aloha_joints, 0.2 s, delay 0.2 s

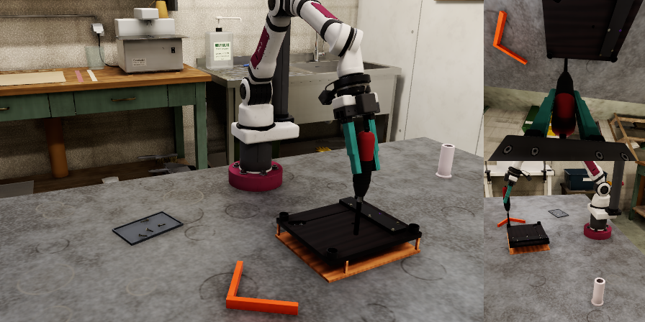R joints 2 29 82 -13 54 -19, 537 -12 238, 38 0 -92, -3 100 -1, 34. Camera 1182 -538 537, -87 36 -34, 38 92 0
[0.029, 0.512, 1.432, -0.228, 0.942, -0.326, 0.42]

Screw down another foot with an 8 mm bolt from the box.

[-0.120, 0.472, 1.498, -0.175, 0.916, -0.409, 0.00]
